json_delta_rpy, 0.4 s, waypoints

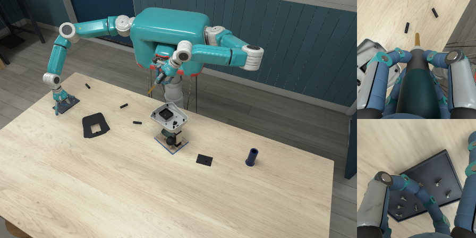R 408 -596 24, 0 1 -100, -5 -100 -1, 0, tips 0 -5 111, 82 0 119, 0 6 111, -84 0 118. L 372 64 354, 1 -57 -82, -34 -77 53, 22, tips 0 20 122, 17 0 123, 0 -16 123, -18 0 123. Base. Camera 1230 433 1079, -64 -21 -74, -30 96 -1

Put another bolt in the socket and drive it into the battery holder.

{"right": {"position": {"x": -4.5, "y": 87.8, "z": 35.1}, "rotation": {"roll": 8.8, "pitch": -3.3, "yaw": 17.0}, "thumb": {"thumb_x": 0.0, "thumb_y": 9.0, "thumb_z": -7.0}, "index": {"index_x": -6.0, "index_y": 0.0, "index_z": 2.8}, "middle": {"middle_x": 0.0, "middle_y": -14.0, "middle_z": -12.0}, "ring": {"ring_x": -1.0, "ring_y": 0.0, "ring_z": -1.0}}, "left": {"position": {"x": -0.5, "y": 0.4, "z": 0.8}, "rotation": {"roll": 0.0, "pitch": 0.1, "yaw": 0.0}, "grip": 0.06, "thumb": {"thumb_x": 2.0, "thumb_y": -22.0, "thumb_z": -13.0}, "index": {"index_x": -31.0, "index_y": -1.0, "index_z": -22.0}, "middle": {"middle_x": 8.0, "middle_y": 33.0, "middle_z": -26.0}, "ring": {"ring_x": 29.0, "ring_y": -1.0, "ring_z": -19.0}}}
